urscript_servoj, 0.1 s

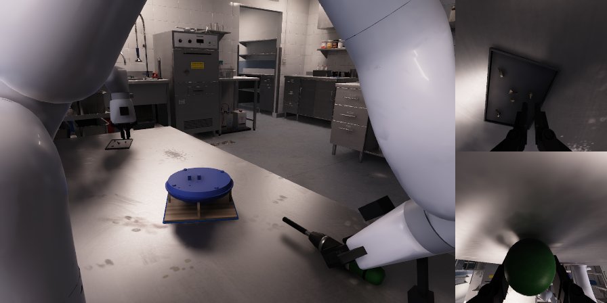R joints 3 33 -27 117 59 72 -152, 510 -362 29, 0 70 -71, -100 0 0, 56. L joints -66 21 21 123 -3 44 42, 395 648 46, -2 -15 -99, 100 -8 0, 10. Camera 101 -587 343, 54 79 -30, 83 -56 1
servoj([0.0444, 0.5721, -0.4639, 2.0393, 1.0239, 1.2626, -2.6563]) # right
rq_move(94) # right
servoj([-1.1549, 0.3660, 0.3670, 2.1518, -0.0459, 0.7650, 0.7314]) # left
rq_move(227) # left

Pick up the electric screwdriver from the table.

servoj([0.0438, 0.5719, -0.4637, 2.0397, 1.0248, 1.2628, -2.6572]) # right
servoj([-1.1382, 0.3625, 0.3587, 2.1758, -0.0894, 0.7256, 0.7223]) # left
